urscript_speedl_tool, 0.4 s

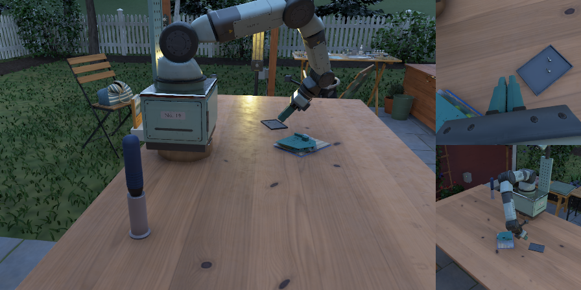R 262 417 1324, -59 80 15, 20 -4 98, 6. Camera 1241, 0 38 93, 100 0 0

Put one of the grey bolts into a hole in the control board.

speedl(in_tool([-0.039, -0.182, -0.044, 0.30, -0.69, -0.69]), a=5)
rq_move(254)
